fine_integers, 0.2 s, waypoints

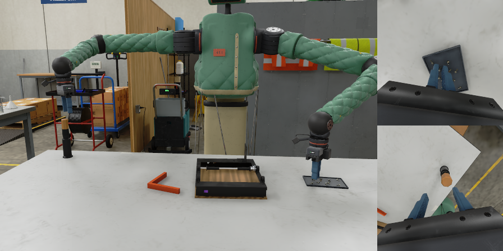R 488 -766 240, 0 4 -100, -72 -70 -3, 60. L 707 337 33, 0 0 -100, -81 59 0, 10. Camera 1870 -38 475, -97 -10 -21, -10 99 0
48837,-76591,23991,-28629,12102,182,6035,70728,33692,3265,-14259,27937,-1,966

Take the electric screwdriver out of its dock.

48507,-78663,23226,-28997,12025,39,6035,70601,33748,2938,-14273,27963,16,983
